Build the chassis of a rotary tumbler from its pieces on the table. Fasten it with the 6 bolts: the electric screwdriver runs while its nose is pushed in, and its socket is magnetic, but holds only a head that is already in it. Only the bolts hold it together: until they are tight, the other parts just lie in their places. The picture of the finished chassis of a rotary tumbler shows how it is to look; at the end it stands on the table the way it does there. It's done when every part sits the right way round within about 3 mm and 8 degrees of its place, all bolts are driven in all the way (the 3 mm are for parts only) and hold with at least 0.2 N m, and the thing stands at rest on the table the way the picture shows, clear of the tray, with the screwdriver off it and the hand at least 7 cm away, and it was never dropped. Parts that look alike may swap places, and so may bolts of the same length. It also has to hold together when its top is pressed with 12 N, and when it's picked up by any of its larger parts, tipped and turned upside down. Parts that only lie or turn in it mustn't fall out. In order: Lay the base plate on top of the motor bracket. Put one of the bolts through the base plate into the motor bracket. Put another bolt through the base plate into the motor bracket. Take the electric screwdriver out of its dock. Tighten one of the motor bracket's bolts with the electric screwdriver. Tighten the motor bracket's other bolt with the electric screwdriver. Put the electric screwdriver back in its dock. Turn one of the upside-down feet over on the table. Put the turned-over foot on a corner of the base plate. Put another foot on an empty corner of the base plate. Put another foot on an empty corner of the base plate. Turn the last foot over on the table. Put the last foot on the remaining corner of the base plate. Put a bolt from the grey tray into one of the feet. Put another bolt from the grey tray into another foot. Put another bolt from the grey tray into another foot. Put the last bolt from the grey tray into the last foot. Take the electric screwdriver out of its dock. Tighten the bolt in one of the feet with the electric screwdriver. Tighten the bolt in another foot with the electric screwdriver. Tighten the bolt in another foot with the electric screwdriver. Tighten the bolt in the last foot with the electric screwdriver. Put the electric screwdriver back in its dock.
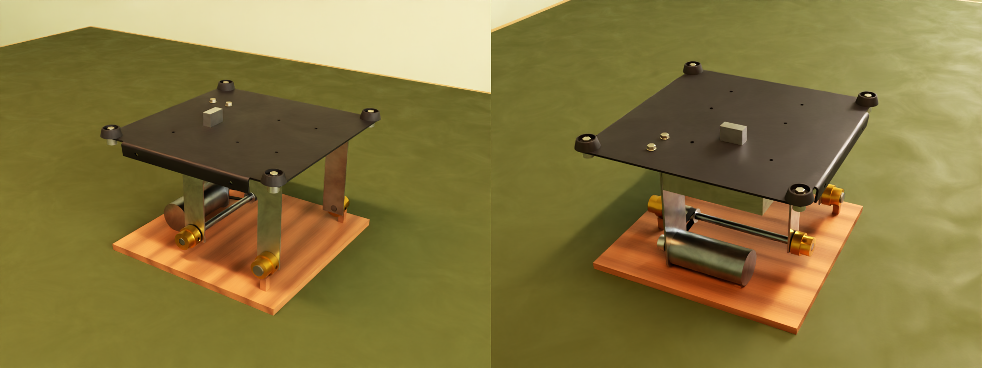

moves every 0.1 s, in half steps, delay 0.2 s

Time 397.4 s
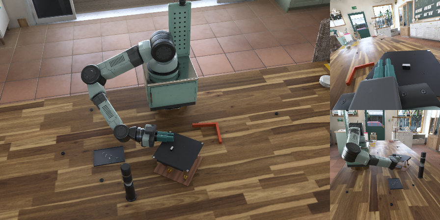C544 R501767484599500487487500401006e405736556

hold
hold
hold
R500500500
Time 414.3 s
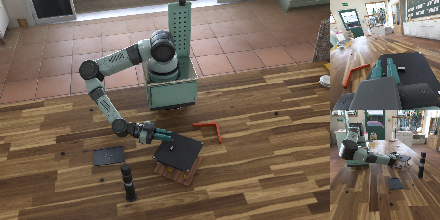C544 R496762478595509470470500405015e401726564

R422510445518564528500
R424512452522564524500
R421516457526566522500
R424520468527564518500e503430468
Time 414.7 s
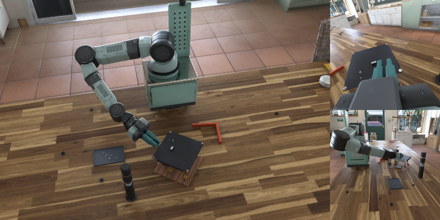C544 R480763466567533434430500429010e399710568

R426520478529564516500
R425524490531566513500e512442449
R428528500531564509500
R431532510534564503500e517462443
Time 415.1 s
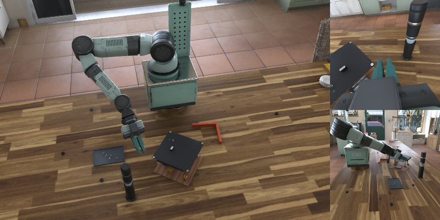C544 R463767460525555420405500469010e400695560

R434536519534564499500
R437540529534566497500e516482451
R441540535533564493500
R444542542531564489500e508500473
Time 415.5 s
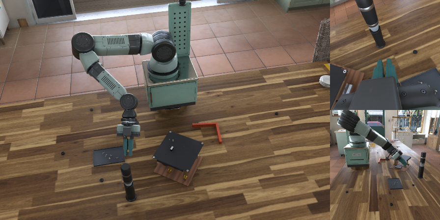C544 R447774464488574433402500518010e403689550

R444546546529564484500
R450550544528560480500e499518494
R454552542524558480500
R467550531517544485500e494534501
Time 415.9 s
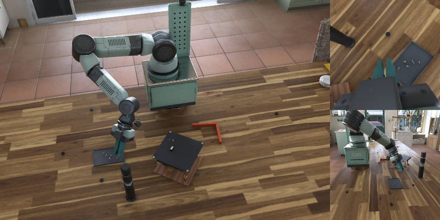C544 R435783473471588462421500561010e404690546

R485542517509524491500
R493528507
hold
R500502500500500500500
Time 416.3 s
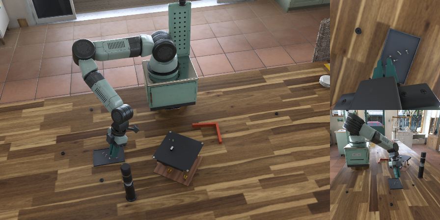C544 R429793479472594479440500580010e403696547

hold
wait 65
R500504498
R502508498
R502510498500498500500
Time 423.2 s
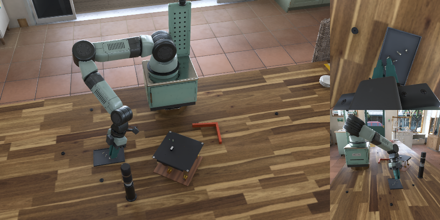C544 R429794479472594479440500580010e403697546

R502510498
R502512498502498500500
R502512498
R500512498
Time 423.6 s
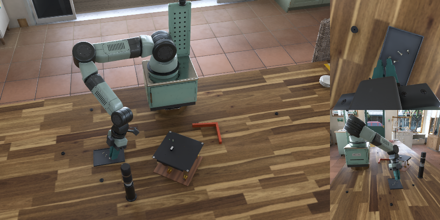C544 R429796479472594479439500579010e403698545

R500512498e498514502
R500510498
R500506500
hold
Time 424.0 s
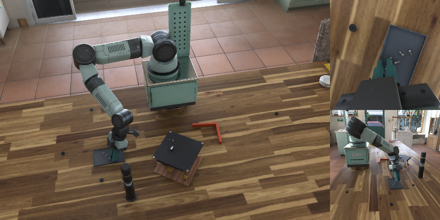C544 R429799478473594480439499579010e403701545

hold
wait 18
R502500502
hold
hold
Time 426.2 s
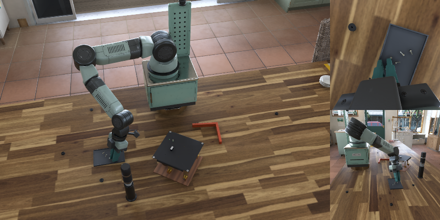C544 R429799478472594480439499579010e403701545

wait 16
R500500500500500500490
hold
hold
hold
hold
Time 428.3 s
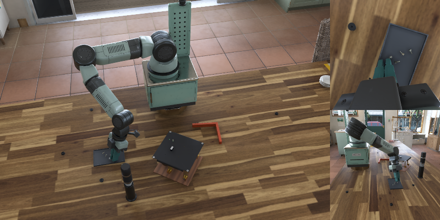C544 R429799478472594480439499579006e403701545

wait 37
R502494502502500494500
R504488504507498489500
R507490509516498479500
R513498513523500470500e497494508
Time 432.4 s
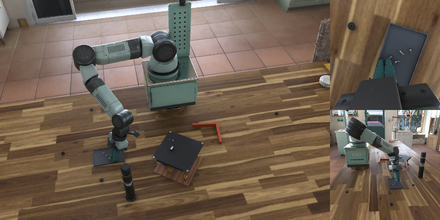C544 R430798479475595481439500579006e403699546

R513508513520500472500
R509518509514500481500
R506514504507500491500
hold
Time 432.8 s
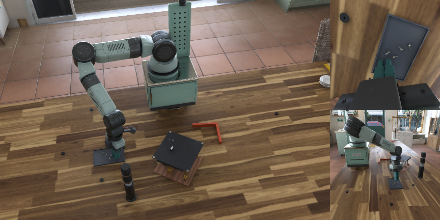C544 R432799481494600495438500579006e403699546

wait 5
R500500500500500500515
R500500500500500500504
hold
hold
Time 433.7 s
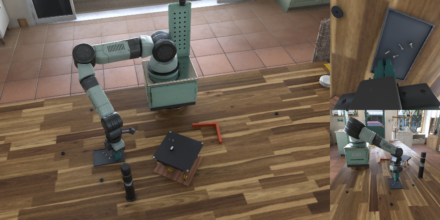C544 R433800482496600496438500579006e403700546

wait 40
R500500500500500500490
hold
hold
hold
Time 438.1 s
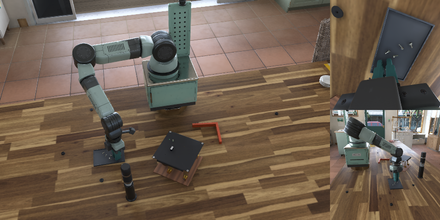C544 R433800482496600496438500579006e403700546

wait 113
R500496498
R502484496500496502500
R507468493498488506500
R524456480491468511500e507466489
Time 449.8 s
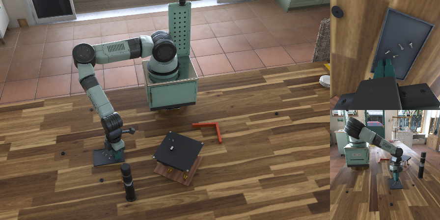C544 R433800482496600496438500578006e403699546

R541452467487452513500
R547452460483444515500
R554452456477438514500e511468485
R556456456475436510500
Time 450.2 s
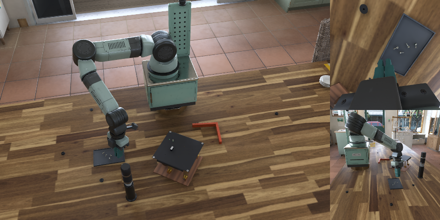C544 R439790476490599487419500559006e406690542

R558458459475436508500e504484500
R559460467474438504500
R562462477474438500500e497490518
R567460490474438498500
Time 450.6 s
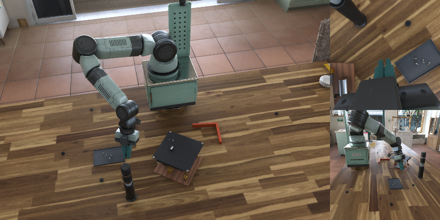C544 R451780467494593465401499515006e407686541

R568460502474438496500e492488529
R573458512473436492500
R575460520475438488500e498472530
R578458533477436484500e508452521
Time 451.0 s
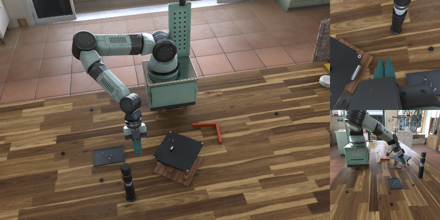C544 R466772465516585450405499468006e406683547

R579460543479436482500e535412495
R576460548482438480500
R576462552486438481500e570396454
R568468552488442479500e560432453
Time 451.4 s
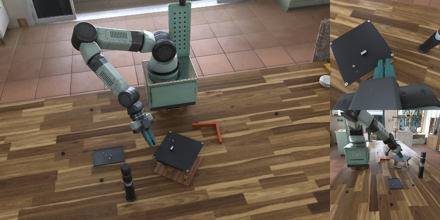C544 R484763473550572452431499427006e412666546

R560480549492448479500
R543496534495464486500
R525510518499480492500
R509510507500492496500
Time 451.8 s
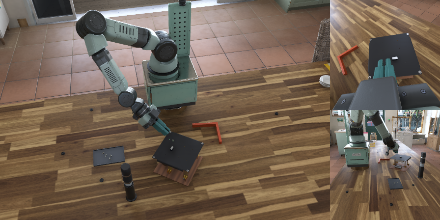C544 R498757484575559472465499406006e421658538

hold
hold
hold
hold
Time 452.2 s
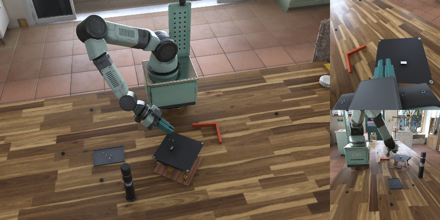C544 R500758485578558476471500404006e421660536

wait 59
R500504500497500490500
R498510500492498477500
R496516500489498467500
R494518501487500461500e435624533
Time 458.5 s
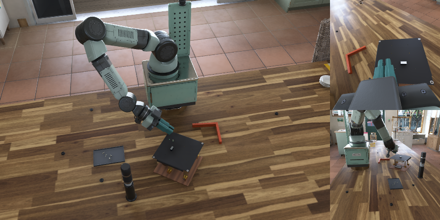C544 R500759485583550475471500404006e416666537

R494516501489500463500
R494514501493500469500e463598529
R494514501494500479500
R496514502495500486500e484562521
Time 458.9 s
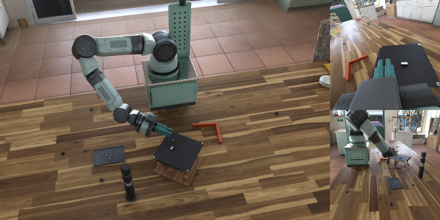C544 R499763485593525472472499404006e405690543

R498512502499500492500
R498510500499500494500
R500510500
R500508500
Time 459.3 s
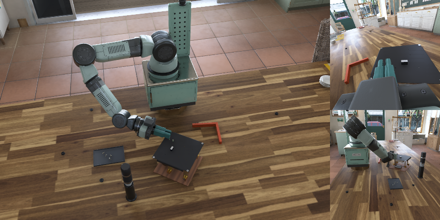C544 R498765485595516472471499404006e403700546

R500506498
hold
R500502500
hold
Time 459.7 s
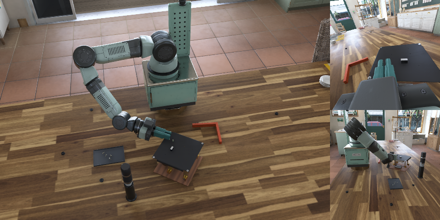C544 R498767485595516472472499404006e403701546

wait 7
R500502500
hold
R500502500
R500502500
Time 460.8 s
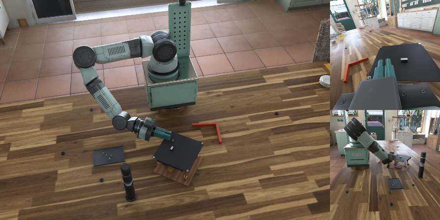C544 R498767485595516472472499404006e403701546

R500504500
hold
hold
hold
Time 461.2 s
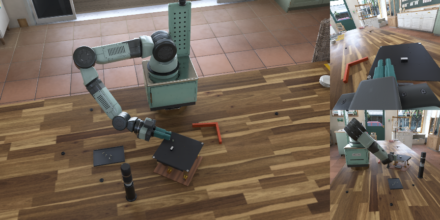C544 R498768485595516472472499404006e403702546

hold
R500502498
hold
hold
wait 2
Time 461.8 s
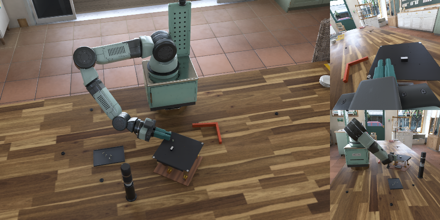C544 R498768485595516472472500404006e403702545

hold
Re487542539
hold
hold
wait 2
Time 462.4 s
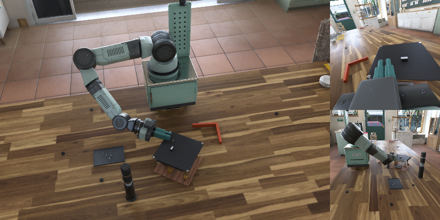C544 R498768485595516472472499404006e402707550

R500502498
hold
R502502498
R502502498
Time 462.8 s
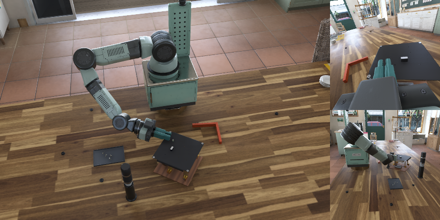C544 R498768485595516472472499404006e402707550

R500502498500502500515
R500502498500502500506
R500502500500500500500
hold
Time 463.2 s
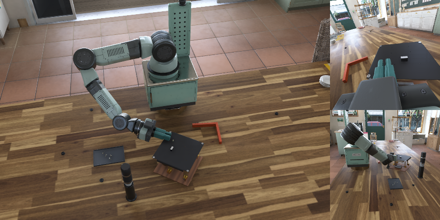C544 R498769485594516471471500404018e402708550

R500500500
hold
hold
hold
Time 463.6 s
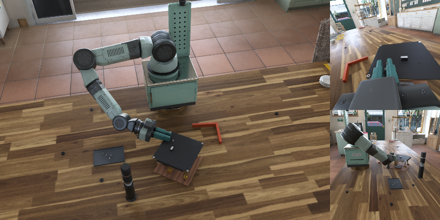C544 R498769485595516472471500404012e402708550

hold
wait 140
R500498500
R500484500
R498466496500500502540
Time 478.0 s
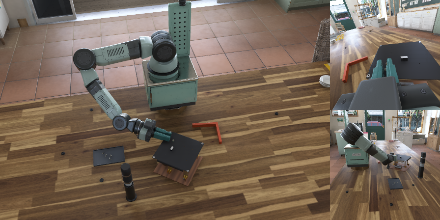C544 R498769485595516472471500404012e402707550

R486454481503496512540
R473452464508490527540
R460458447511484541500
R451464434510480549500
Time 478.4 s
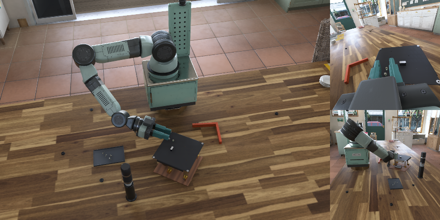C544 R496761482594523474474499404037e404691546

R450468430508480553500
R446468425507480555500
R442466423505480557500
R440466425503480556500
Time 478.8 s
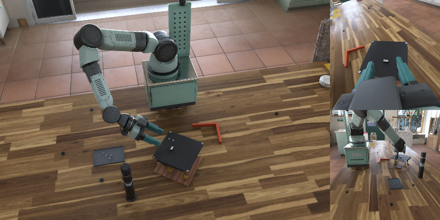C544 R485753468581558490488499401055e424660529

R438466423501478556500
R436470420499478556500
R434470420497480558500
R434468420493480558500
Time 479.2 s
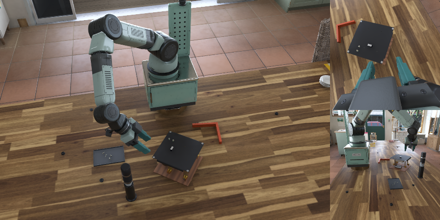C544 R472745452552586502504499400055e444650518

R436476422491480555500
R442486429492482549500
R460508451495488536500
R478526476497494518500
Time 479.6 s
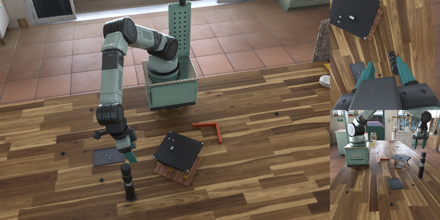C544 R459739434513599502519499402055e458651508

R491522493499496508500
R496510500
R498504500500500500500
hold
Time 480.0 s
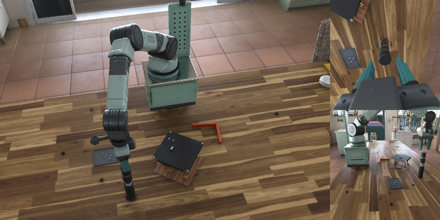C544 R455741430500600500524500403055e460653505

hold
hold
hold
hold
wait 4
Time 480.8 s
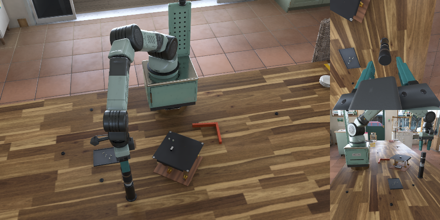C544 R454742430500600500524500403055e460653505

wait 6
R500502500
R500514502
R500532502498502500500
R500554502
R500572500
R500572500
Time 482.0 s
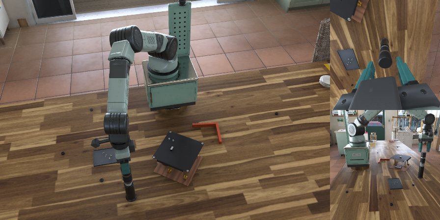C544 R454749430500600499523499403055e459655504

R500564502
R500546500
R502534498
R500524500
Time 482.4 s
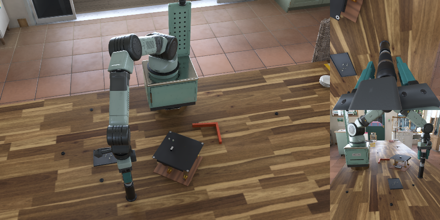C544 R454762430500600499523499403055e458662500

R500516500
R500512500
R500508498
R500504498
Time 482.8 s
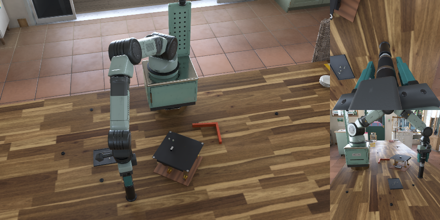C544 R454766430500600499523499403055e458664499

R500502500
hold
R500502500
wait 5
R500502500500500500460
R500502500500500500460
R500502500500500500460
hold
R500502500500500500460
